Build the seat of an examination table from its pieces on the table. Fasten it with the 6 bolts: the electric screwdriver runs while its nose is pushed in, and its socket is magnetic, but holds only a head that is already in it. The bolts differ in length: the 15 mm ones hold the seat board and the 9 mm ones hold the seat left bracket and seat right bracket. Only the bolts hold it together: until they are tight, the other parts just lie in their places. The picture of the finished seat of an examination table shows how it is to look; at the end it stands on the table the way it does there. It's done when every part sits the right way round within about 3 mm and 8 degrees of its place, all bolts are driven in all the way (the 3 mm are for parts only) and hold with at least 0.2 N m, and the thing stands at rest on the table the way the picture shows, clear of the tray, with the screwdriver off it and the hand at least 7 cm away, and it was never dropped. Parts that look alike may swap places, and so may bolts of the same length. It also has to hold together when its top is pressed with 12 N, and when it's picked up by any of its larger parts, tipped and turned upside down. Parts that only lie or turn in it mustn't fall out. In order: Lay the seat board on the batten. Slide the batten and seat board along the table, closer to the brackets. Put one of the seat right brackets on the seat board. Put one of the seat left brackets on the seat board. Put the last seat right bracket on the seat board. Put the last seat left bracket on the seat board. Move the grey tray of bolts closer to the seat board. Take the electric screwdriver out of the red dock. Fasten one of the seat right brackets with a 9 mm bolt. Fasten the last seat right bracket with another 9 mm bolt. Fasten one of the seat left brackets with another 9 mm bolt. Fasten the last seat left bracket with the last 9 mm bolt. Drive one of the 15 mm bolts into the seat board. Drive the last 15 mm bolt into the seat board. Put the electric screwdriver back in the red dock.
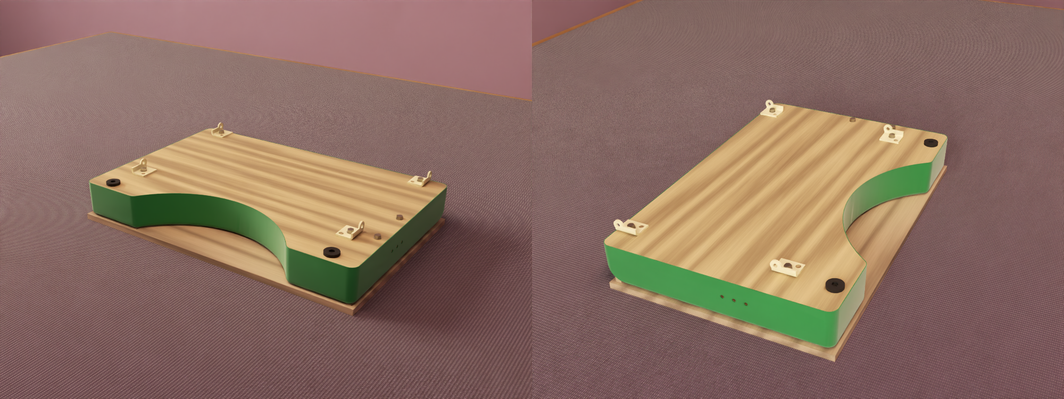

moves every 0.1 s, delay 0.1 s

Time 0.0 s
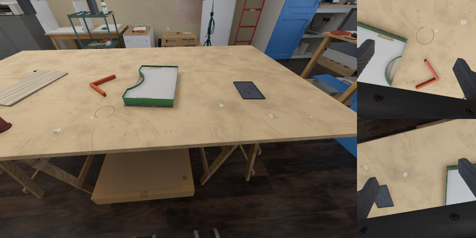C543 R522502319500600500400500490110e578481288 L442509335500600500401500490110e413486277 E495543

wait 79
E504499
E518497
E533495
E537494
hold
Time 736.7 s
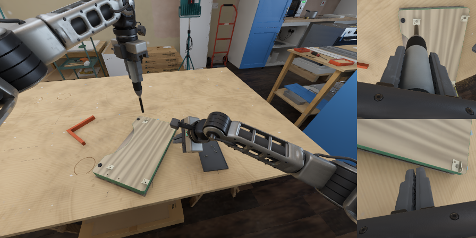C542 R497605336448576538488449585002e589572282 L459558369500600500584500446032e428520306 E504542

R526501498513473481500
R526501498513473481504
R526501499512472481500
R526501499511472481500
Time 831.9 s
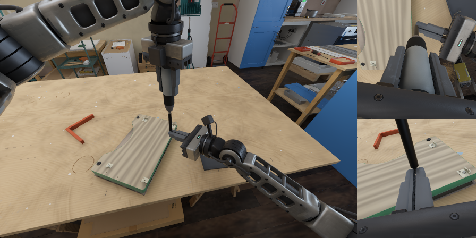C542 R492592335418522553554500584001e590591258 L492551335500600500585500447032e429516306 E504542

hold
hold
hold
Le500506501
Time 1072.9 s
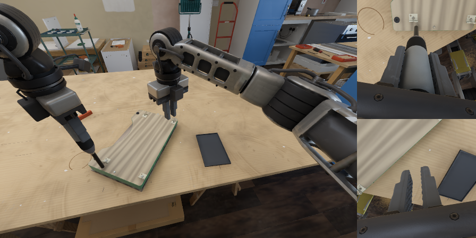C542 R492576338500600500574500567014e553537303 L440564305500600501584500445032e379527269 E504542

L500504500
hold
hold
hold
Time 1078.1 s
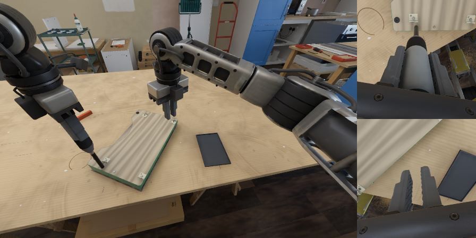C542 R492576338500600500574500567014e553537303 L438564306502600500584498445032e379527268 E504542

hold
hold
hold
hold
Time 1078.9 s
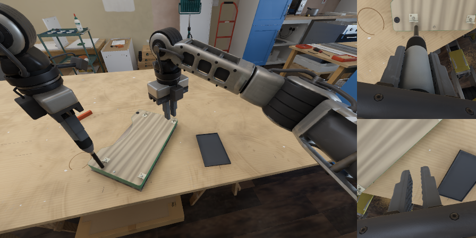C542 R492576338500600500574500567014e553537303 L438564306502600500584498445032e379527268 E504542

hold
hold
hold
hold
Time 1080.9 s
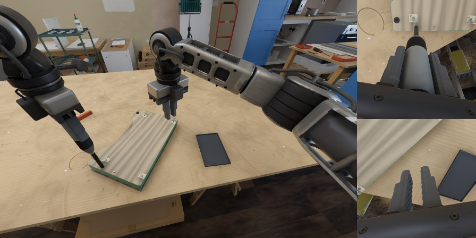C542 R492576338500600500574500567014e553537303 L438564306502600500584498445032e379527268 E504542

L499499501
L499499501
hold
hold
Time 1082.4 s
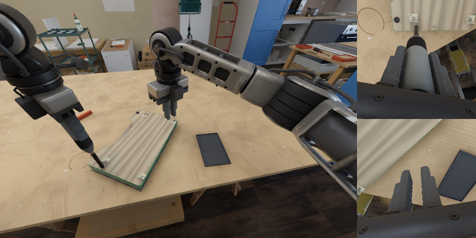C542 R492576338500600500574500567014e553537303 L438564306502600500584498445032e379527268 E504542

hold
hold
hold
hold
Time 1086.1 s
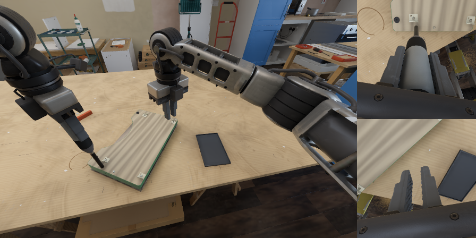C542 R492576338500600500574500567014e553537303 L438564306503600500584498446032e378527267 E504542

L499500501
hold
hold
hold
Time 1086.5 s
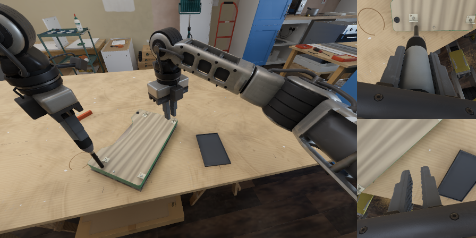C542 R492576338500600500574500567014e553537303 L438564306502600500584498445032e379527268 E504542

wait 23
L499502501
L499504501
L499505501
hold
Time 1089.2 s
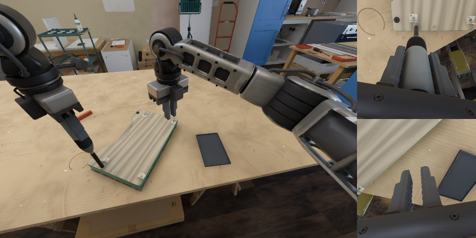C542 R492576338500600500574500567014e553537303 L438564306502600500584498445032e379527268 E504542

L499501501
L498498501
L498498501
hold
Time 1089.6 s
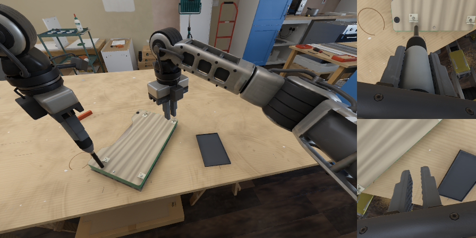C542 R492576338500600500574500567014e553537303 L438564306502600500584498446032e379527268 E504542

hold
hold
L499500501
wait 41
L501497500
L502494499
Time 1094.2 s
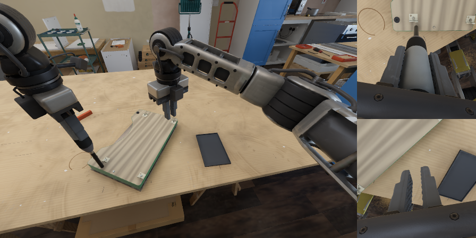C542 R492576338500600500574500567014e553537303 L438564306502600500584498446032e379527268 E504542

L502485499
L502477499
L501471499
L500468500
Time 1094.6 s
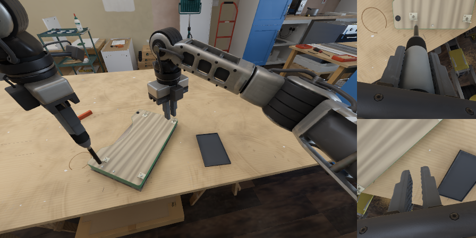C542 R492576338500600500574500567014e553537303 L439555306501600501584500445032e380525270 E504542

L500472500
L500480500e503488502
L499490500
hold
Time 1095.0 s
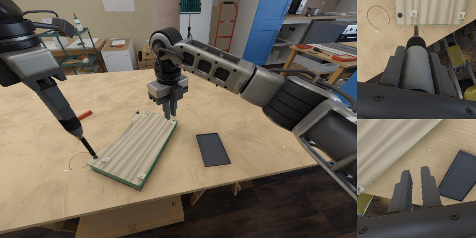C542 R492576338500600500574500567014e553537303 L439546306501600501584500445032e382521272 E504542

hold
L500499500
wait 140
R505500499 L505499499
R512500497500501500500e515495500 L513499498
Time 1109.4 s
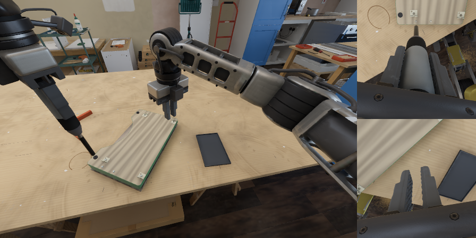C542 R492576338500600500574500567014e553537303 L439546306501600501584500445032e382520271 E504542

R523500493500502500500e528490500 L523499497500500501500
R533500489500503500500e540489498 L531500497e516486518
R542500487499504500500 L531500497
R546498486500505500500 L524498497
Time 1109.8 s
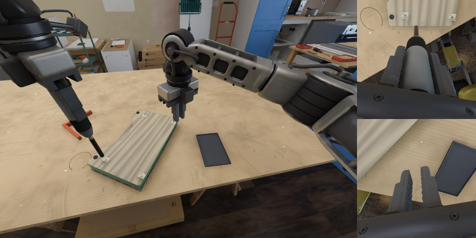C542 R501576335501600500576499565014e565534303 L448546305500600501584500446032e386517277 E504542

R547499485500505500500e548494486 L514499498
R547500485499504500500
R547501485499504500500 L501499500500500500500
R547501486499505500500
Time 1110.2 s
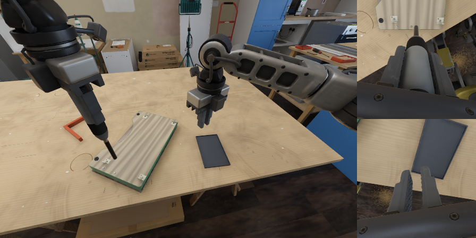C542 R522578329500600501580500560014e585535298 L455549305500600501584500446032e389515281 E504542

R547498487500505500500
R547500485500505499500
R547501484499505499500
R547501485499505500500
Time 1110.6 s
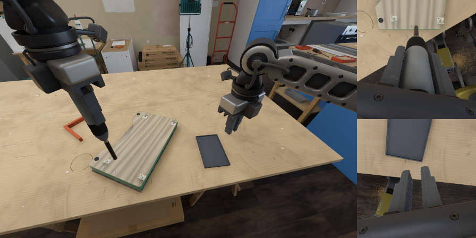C542 R542578324500600501584500554014e603536287 L455549304500600501584500445032e390515281 E504542

R545500487500504500500
R540499487500504500500
R533499489
R524500493499502499500
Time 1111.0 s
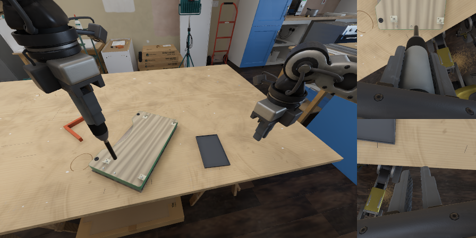C542 R561578318500600500588500548014e617536273 L454549304500600501584500445032e390515281 E504542

R514500497
R506500499500501500500
hold
hold
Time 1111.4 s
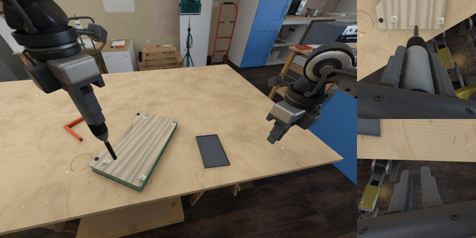C542 R568578316500600500589500546014e620536268 L454549304500600501584500445032e390515281 E504542

hold
hold
R498500501 L499499499 B501500506
R494500504500498500500 L495499497500498500500 B502500520
R487500509500496500500 L488499494500496500500 B504500536
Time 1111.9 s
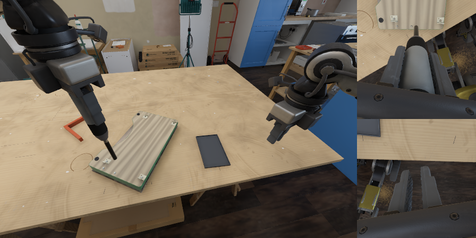C542 R568578316500600500589500546014e619536270 L454549304500600501584500446032e388516280 E504542

R480499513500494499500 L482499491500494500500 B506500550
R478499514500494499500 L482499490500494500500 B507500561
R481500512500495500500 L484499490500495500500 B507501568
R486500508500496500500 L488499492500496500500 B508501570
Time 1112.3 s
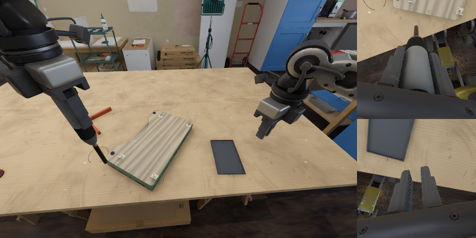C542 R560578321501600500585500553014e612536280 L447549300500600501588500453032e382517271 E504542

R491500505500497500500 L493499495499497500500 B508501568
R498500502 L499499499 B507500563
R505500498501501500500 L504499502500501500500 B506500554
R511500493501503500500 L509499505501503501500 B504500541
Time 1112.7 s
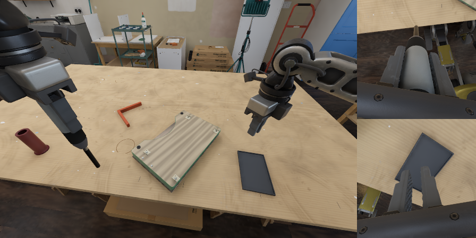C542 R557578323501600499583500556014e612536279 L445549299500600500590500456032e383518272 E504542

R516501490500505501500 L513499508500505501500 B503500525
R520500487500506501500 L517499510500506500500
R522500486500506500500 L519499510500506500500
R518500488500505500500 L515499508500505500500
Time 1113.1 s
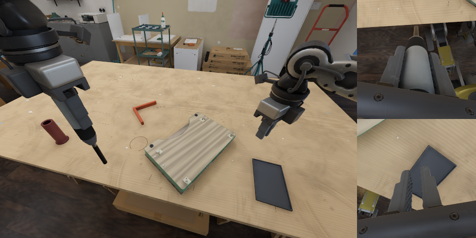C542 R563578319500600500586500551014e617536273 L450549302500600500587500450032e386517277 E504542

R510500492500503500500 L509499505500503500500
hold
hold
R500500500
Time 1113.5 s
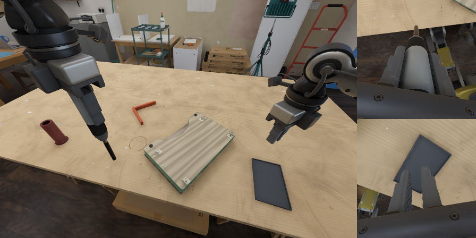C542 R568578316500600500589500546014e620536268 L454549304499600500584501446032e390516282 E504542

hold
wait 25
L498492501500499500500e500494498
L495484502500498500500e499488494
L483484509500493500500
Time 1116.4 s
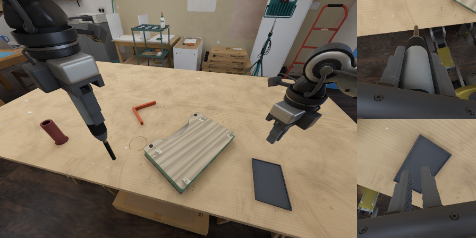C542 R568578316500600500589500546014e620536268 L454548304499600500584500446032e390515281 E504542

L469489517500486500500
L459494523500481500500
L456497524501479500500
L455498525501479500500e488505483
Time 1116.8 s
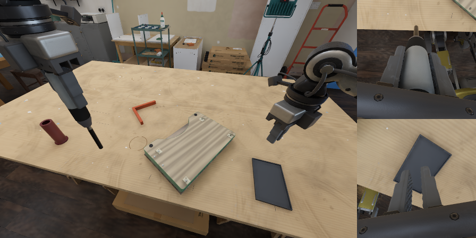C542 R568578316500600500589500546014e620536268 L442542311500600500593500463032e385515276 E504542

L454499525500478501500
L454498525500478501500
L454498524501478500500
L453499524501478500500
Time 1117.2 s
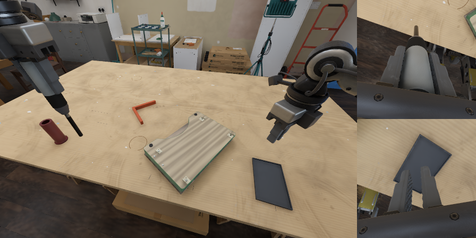C542 R568577316500600500589500546014e620536268 L422542321500600500600500494032e381517270 E504542

L453500524501479501500
L454499525500479501500
L455498526500478500500
L455498525501478500500e506493509
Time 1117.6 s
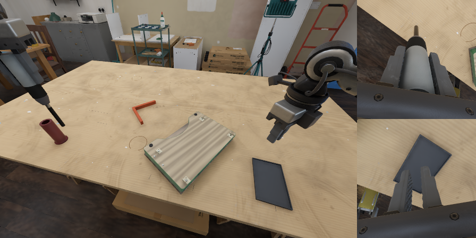C542 R568577316500600500589500546014e620536268 L402542331500600500596500526032e381518269 E504542

L455500524501479501500
L458499523501480501500
L462500522501482501500
L472501517501486501500
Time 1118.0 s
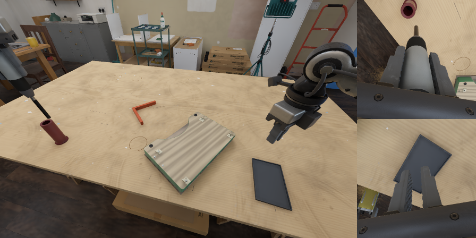C542 R568578316500600500589500546014e620536268 L382542341500600500583500555032e384516274 E504542

L483502511501491501500
L492502506500496501500
hold
L500499501
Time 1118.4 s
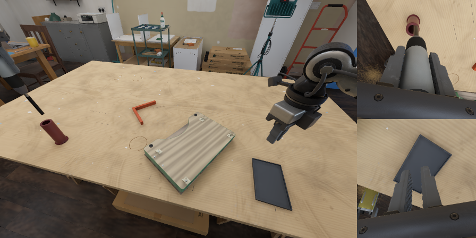C542 R568578316500600500589500546014e620536268 L373543346499600501574500567032e389514280 E504542

hold
hold
hold
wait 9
L502503496
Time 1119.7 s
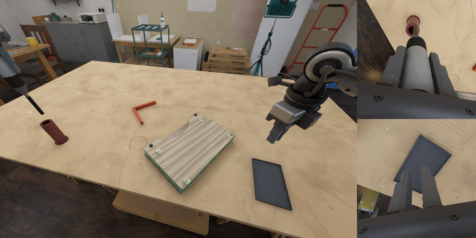C542 R568578316500600500589500546014e620536268 L373543346499600501574500567032e389514280 E504542

L504508491
L504511489
L503512491
L502512495
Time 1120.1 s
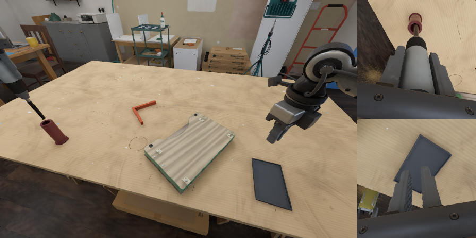C542 R568578316500600500589500546014e620536268 L374547343499600501574500567032e385517276 E504542

L501513498
L500513500
L499514500
L499519499
